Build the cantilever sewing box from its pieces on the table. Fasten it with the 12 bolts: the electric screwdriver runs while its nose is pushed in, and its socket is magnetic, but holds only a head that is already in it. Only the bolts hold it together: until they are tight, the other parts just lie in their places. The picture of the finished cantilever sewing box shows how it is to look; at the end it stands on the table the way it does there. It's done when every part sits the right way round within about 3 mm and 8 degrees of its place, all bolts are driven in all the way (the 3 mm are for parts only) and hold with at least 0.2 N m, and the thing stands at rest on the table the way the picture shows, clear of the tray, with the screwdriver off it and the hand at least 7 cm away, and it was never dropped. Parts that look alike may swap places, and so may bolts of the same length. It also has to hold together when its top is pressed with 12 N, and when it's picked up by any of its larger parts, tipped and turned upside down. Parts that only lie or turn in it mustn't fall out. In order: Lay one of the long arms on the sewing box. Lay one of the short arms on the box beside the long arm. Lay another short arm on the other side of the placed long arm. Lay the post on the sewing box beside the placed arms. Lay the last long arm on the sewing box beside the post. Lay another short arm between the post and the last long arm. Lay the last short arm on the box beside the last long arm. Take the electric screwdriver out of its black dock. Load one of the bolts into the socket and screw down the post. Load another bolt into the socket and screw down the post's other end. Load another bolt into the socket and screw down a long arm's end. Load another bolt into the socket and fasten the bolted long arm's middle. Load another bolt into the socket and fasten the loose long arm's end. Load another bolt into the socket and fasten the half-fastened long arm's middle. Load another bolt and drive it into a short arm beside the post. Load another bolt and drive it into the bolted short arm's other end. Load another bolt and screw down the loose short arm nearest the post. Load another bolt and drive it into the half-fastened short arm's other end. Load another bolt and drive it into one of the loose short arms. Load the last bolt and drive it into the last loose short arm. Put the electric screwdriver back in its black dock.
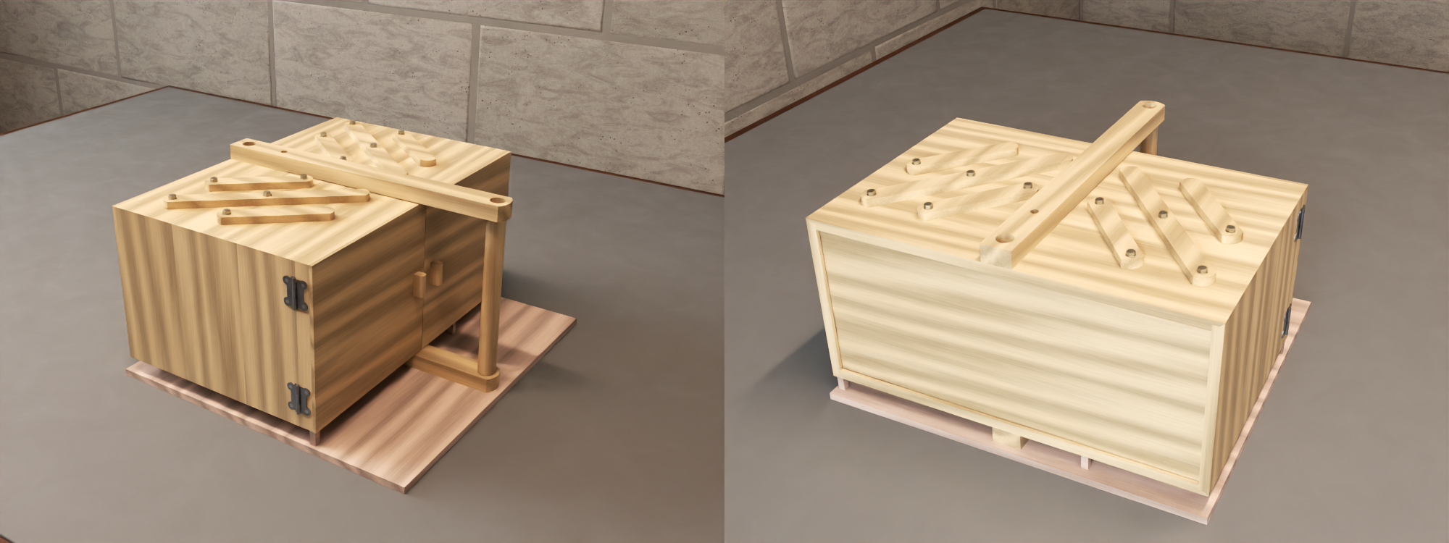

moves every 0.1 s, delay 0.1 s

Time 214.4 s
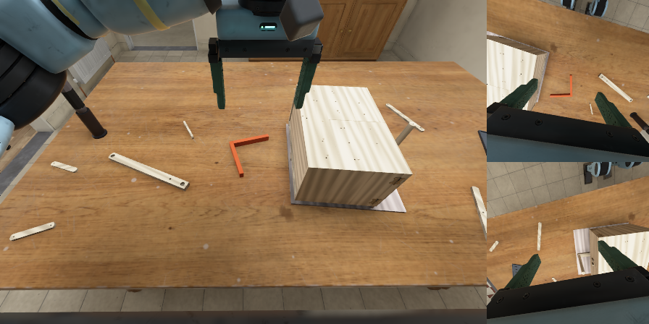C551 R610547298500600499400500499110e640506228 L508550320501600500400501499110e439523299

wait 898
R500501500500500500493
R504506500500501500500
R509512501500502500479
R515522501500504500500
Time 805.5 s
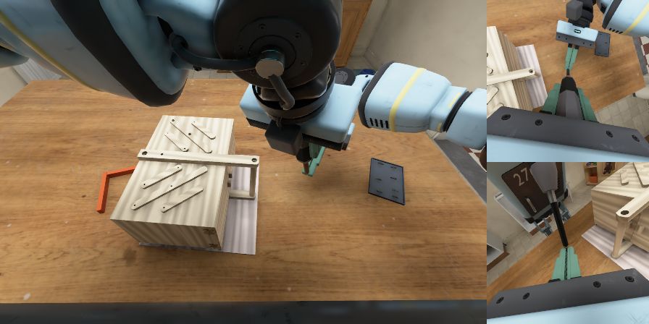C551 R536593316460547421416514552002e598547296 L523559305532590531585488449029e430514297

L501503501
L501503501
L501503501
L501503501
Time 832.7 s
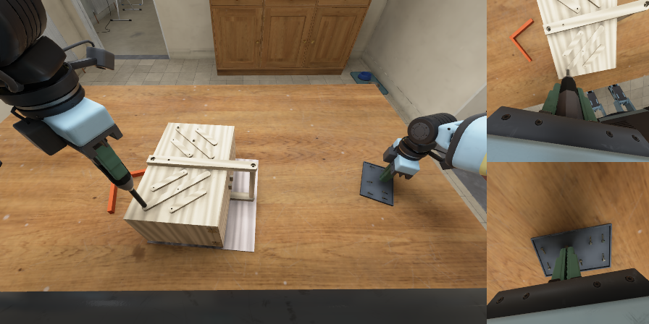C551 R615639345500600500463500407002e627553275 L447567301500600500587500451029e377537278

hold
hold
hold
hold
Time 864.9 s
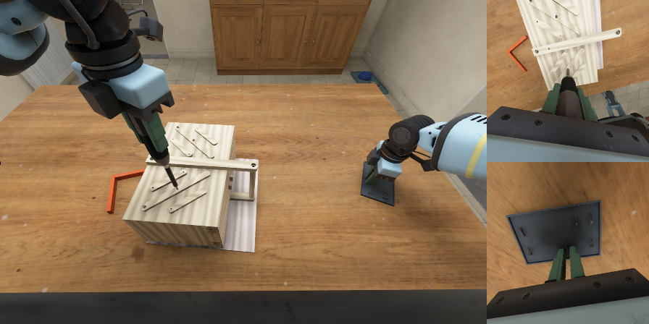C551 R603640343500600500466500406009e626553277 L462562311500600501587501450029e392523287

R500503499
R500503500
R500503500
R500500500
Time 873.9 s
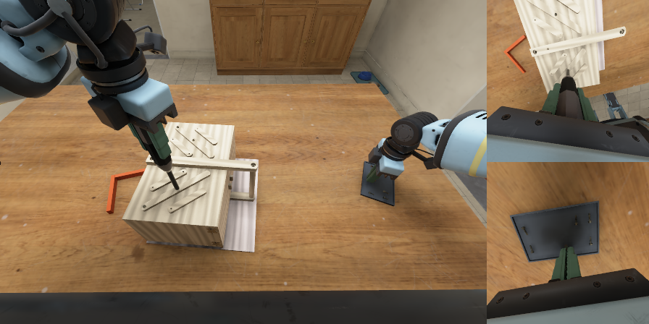C551 R603638343500600500466500406002e626552276 L462567311500600501587501450029e392534290

hold
hold
hold
L500506500
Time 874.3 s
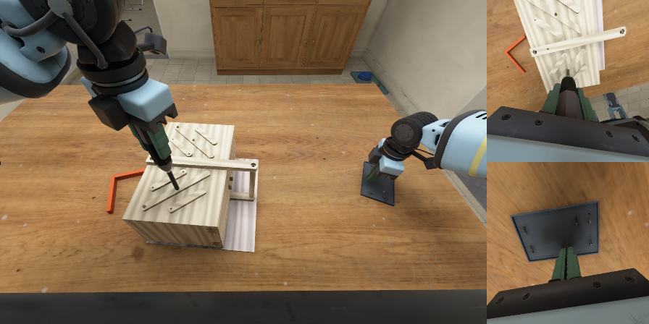C551 R603638343500600500466500406002e626552276 L462567311500600501587501450029e392534290

hold
hold
hold
hold
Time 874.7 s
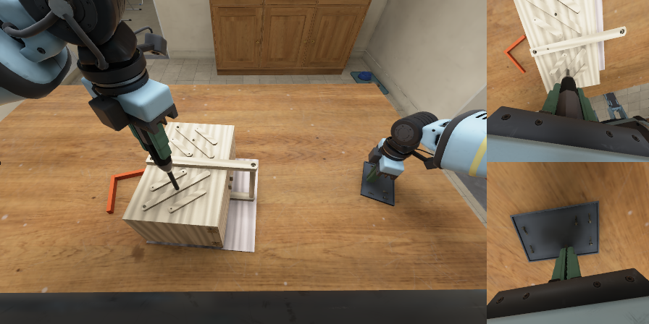C551 R603638343500600500466500406002e626552276 L462567311500600501587501450029e392535290

hold
L500506500
hold
hold
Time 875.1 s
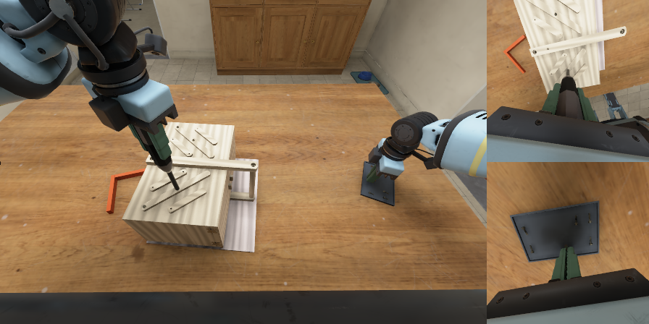C551 R603638343500600500466500406002e626552276 L462567311500600501587501450029e392535290

hold
hold
hold
L500506500
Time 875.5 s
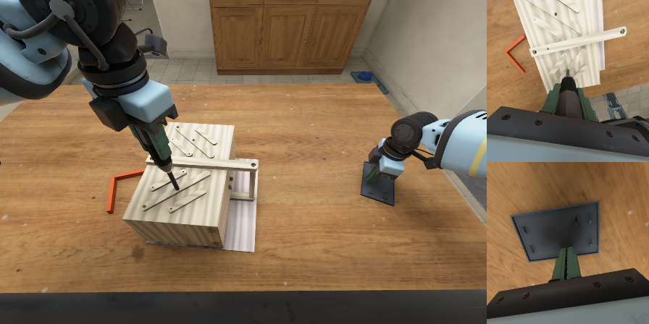C551 R603638343500600500466500406002e626552276 L462567311500600501587501451029e392535290

hold
hold
hold
hold
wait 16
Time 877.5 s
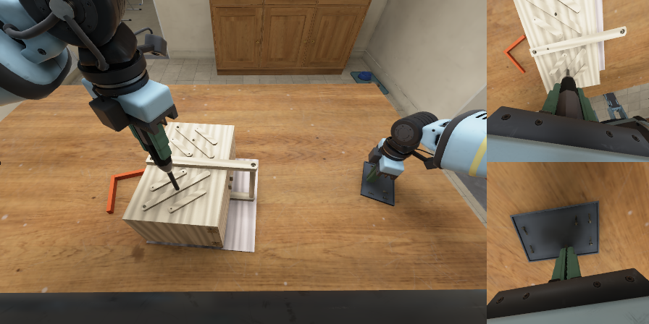C551 R603638343500600500466500406002e626552276 L462567311500600501587501451029e392535290

hold
hold
hold
hold
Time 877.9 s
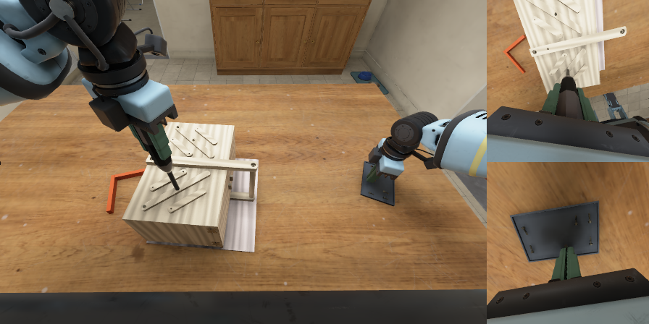C551 R603638343500600500466500406002e626552276 L462567311500600501587501451029e392535290

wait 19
R499497501
R499492501
R497487499498502499500
R494484497496505498500
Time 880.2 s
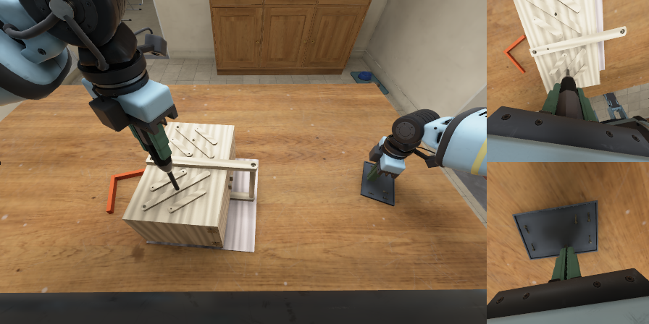C551 R603636343500600500466500406002e627552276 L462567311500600501587501451029e392535290

R489485496494509497500
R484488494492512497500
R481491492490514496500
R480491493490515495500
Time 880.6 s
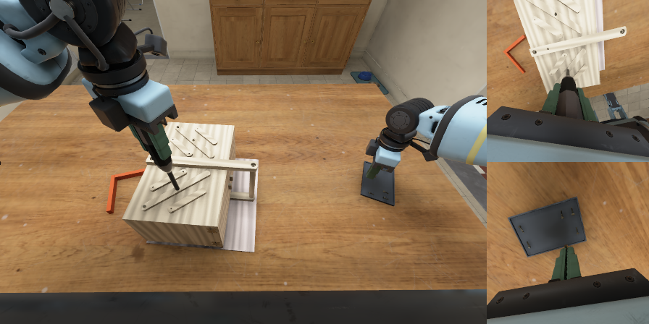C551 R598630341504599490452493412002e625549279 L462567311500600501587501451029e392535290

R480491493490515495500
R480491492490515495500
R480491492489515495500e482496515
R480492493489515495500
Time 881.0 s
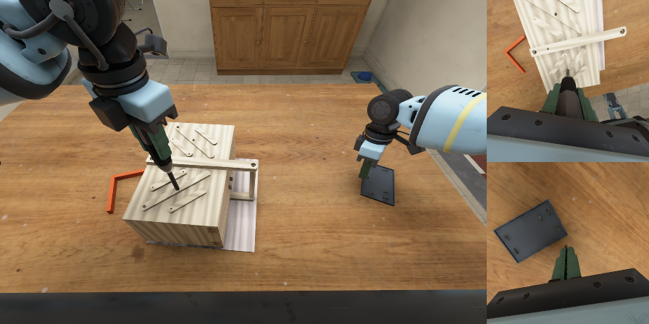C551 R589625337507596474433485427002e618549285 L462567311500600501587501451029e392535290

R479492493490515496500
R479492492490515496500
R479491493490515495500 L500503500
R479491493490515495500 L501498500e500494499
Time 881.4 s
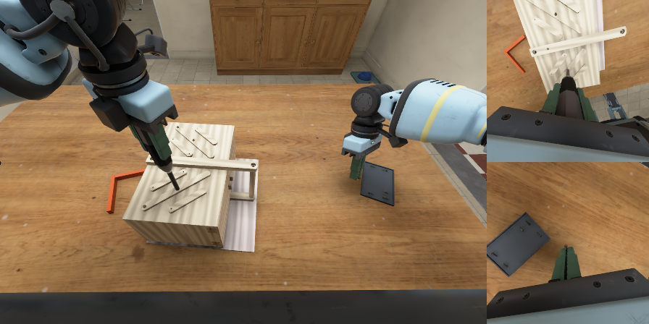C551 R580622334506591458418481447002e611548291 L462568311500600501587501451029e392535290

R478491493489515495500 L501489499e500484498
R479491492489515496500 L501482498e500477496
R479492491490515496500 L507476498501500499500e503474497
R479489493491515496500 L515476498503500497500
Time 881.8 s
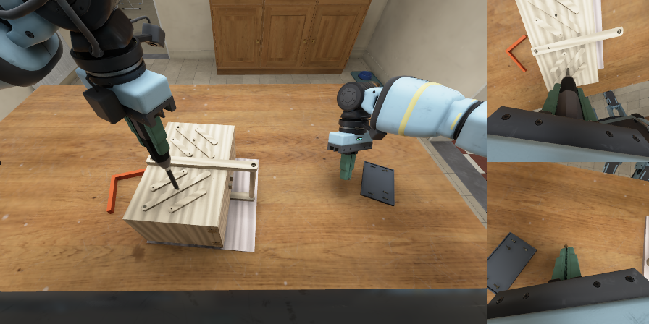C551 R571619331501583444407481470002e603551295 L463563311500600501587501450029e392531289

R479493491489514495500 L527487497504500495500e513487505
R479490493490515495500 L538492497506500493500
R478490492490515495500 L546498495507500492500
R478491491489515495500 L549500494508500491500
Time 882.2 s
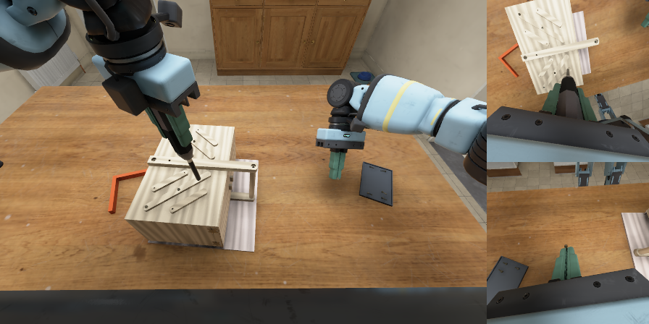C551 R563616329494575434402485491002e597552298 L473559310506600507587498450029e398524291

R478489493490515496500 L551499494508500491500
R478489493490515496500e497502504 L551499495508500491500
R478490493490515495500 L551499495508500491500e531495510
R477491494490515495500e497504502 L550499495508500491500
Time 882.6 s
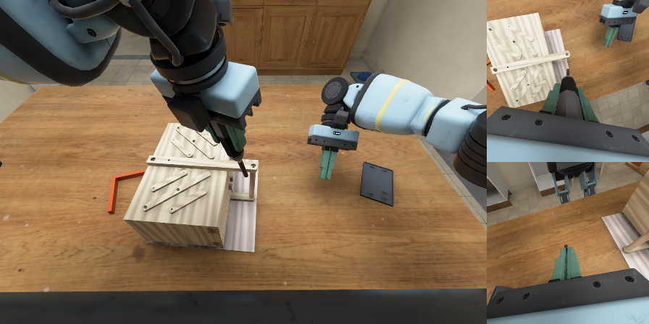C551 R552610324482563425402494518002e594552299 L498558307520596520586492450029e410522296

R477489495490515496500 L547498496508500491500e530493506
R478495492489515496500 L541507497506500493500
R478489496491515496500 L531506501505500495500
R479494495491514495500 L519514503502500497500
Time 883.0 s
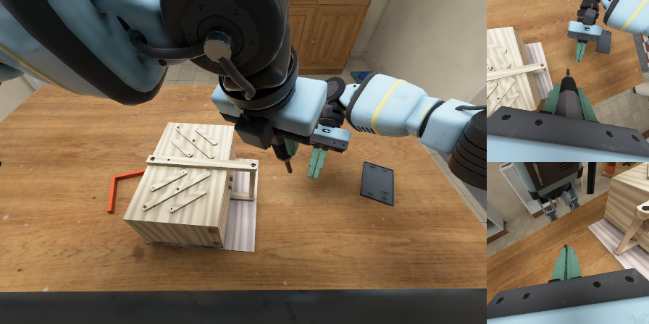C551 R542605322469554422408504539002e593553299 L517559306530591529585488449029e423521300

R483493496492511497500 L510512505501500498500
R488495497495508498500 L505509504
R494497498497505499500 L503505502
hold
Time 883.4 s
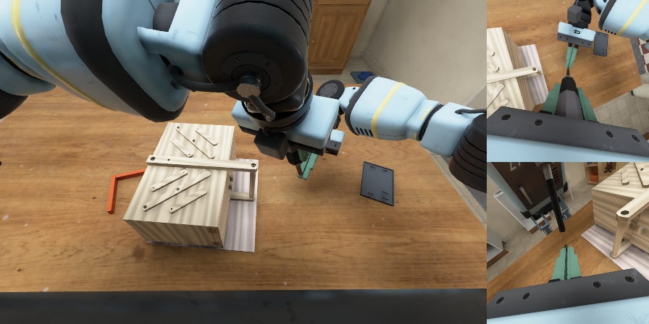C551 R536603320460548422415513551002e594554299 L521564307532590530585487448029e428524301

hold
hold
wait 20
L501502501
L502505503
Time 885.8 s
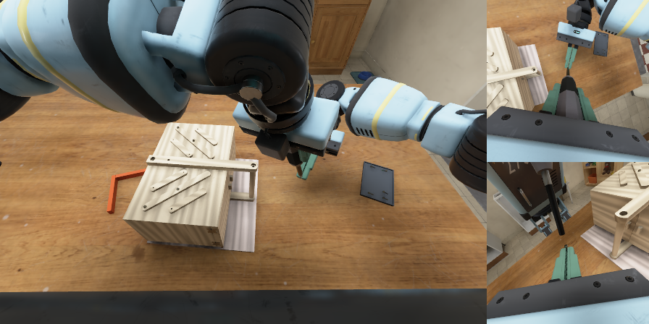C551 R536603320459547422416513552002e594554299 L521564308532590530585487448029e428524301

L502507503
L502505502
L502504501
L501503501
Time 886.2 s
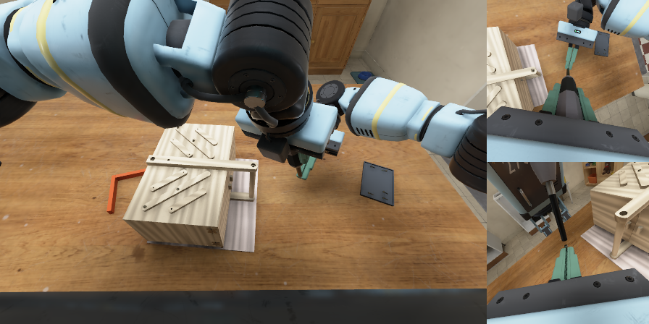C551 R536603320459547422416513552002e594554299 L522567309532590530585487448029e429526302

hold
L500500500
hold
hold
hold
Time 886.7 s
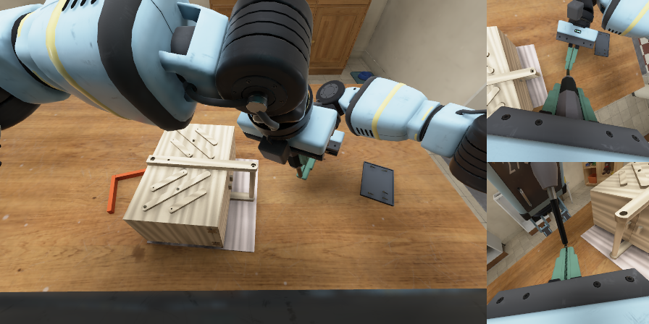C551 R536603320459547422416513552002e594554299 L522568309532590530585487448029e429526302

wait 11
L500500501
L501502502
L502504502
L502504501
L502504501
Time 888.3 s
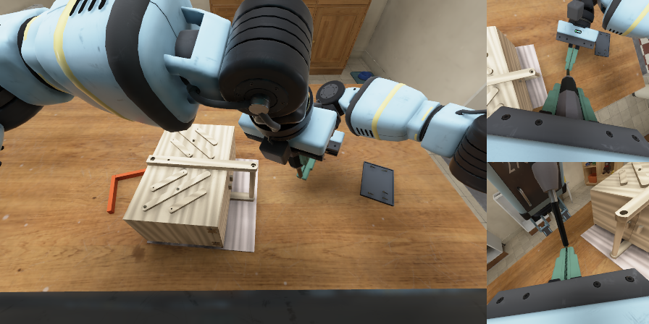C551 R536603321459548422416514552002e594554299 L523569310532590530585487448029e429527302

R499498500 L501504501
hold
L501503501
L501503501
